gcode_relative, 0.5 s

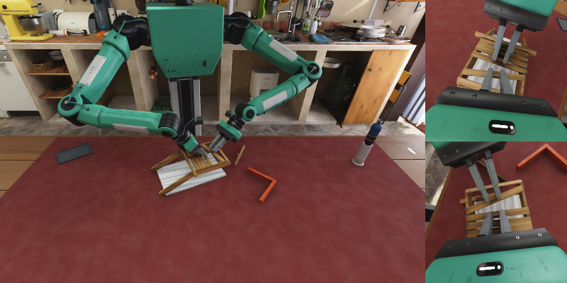R 475 -16 100, -11 59 -80, 98 19 0, 17. L 462 36 100, 29 -75 -59, -93 -36 0, 17. Base. Camera 1194 -165 700, -77 21 -60, 25 97 1

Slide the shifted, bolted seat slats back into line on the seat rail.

T1 G91 G1 X-0.1 Y0.6 Z0.0 A0.0 B0.0 C0.0 S8.6
T2 G91 G1 X0.0 Y0.0 Z0.0 A0.0 B0.0 C0.0 S0.0
